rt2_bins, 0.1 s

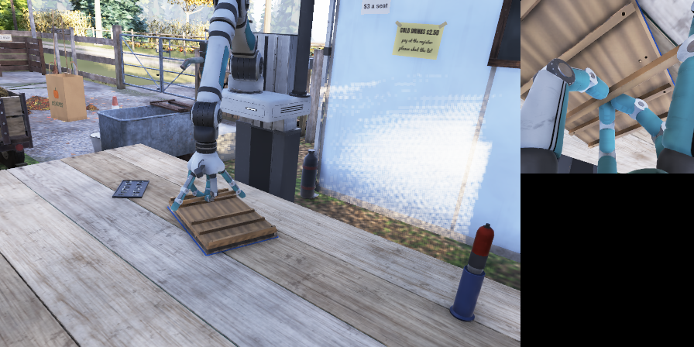R 527 291 832, 0 0 -100, -29 -96 0, 8, tips 0 -12 133, 109 -36 133, 7 10 133, -8 10 132, -105 -34 136. Base. Camera 1206 1059 1293, -72 -60 -34, -65 75 5

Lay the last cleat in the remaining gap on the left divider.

0 127 140 128 129 128 126 246 128 128 128 128 128 128 128 128 128 128 128 128 128 128 128 128 128 128
